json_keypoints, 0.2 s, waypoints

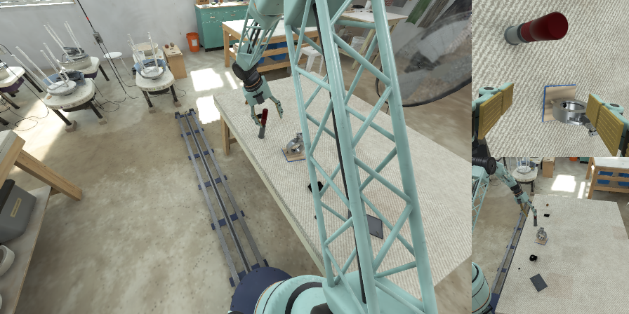R 858 196 229, 17 -44 -88, 27 -84 47, 110. Base. Head 12 50. Camera 56 226 820, 63 13 -77, 21 -98 0
{"arm": {"points": [837.3, 248.6, 335.0, 840.1, 250.7, 198.5, 875.6, 141.4, 259.6]}, "base": [0.0, 0.0, 0.000], "head": [0.210, 0.874]}

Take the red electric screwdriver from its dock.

{"arm": {"points": [833.4, 241.1, 339.6, 851.5, 270.5, 205.5, 868.4, 140.9, 250.7]}}
